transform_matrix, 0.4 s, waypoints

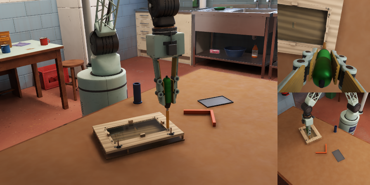R 133 -706 166, -1 -7 -100, 100 7 -1, 31. Base. Camera -252 -1659 574, 26 90 -35, 95 -29 -5
matrix: -0.069 0.998 -0.006 0.133 0.995 0.069 -0.074 -0.706 -0.073 -0.011 -0.997 0.166; gripper: 0.031
base: 0.000 0.000 0.000

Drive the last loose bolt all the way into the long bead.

matrix: -0.069 0.998 -0.006 0.133 0.995 0.068 -0.074 -0.706 -0.073 -0.011 -0.997 0.169; gripper: 0.020
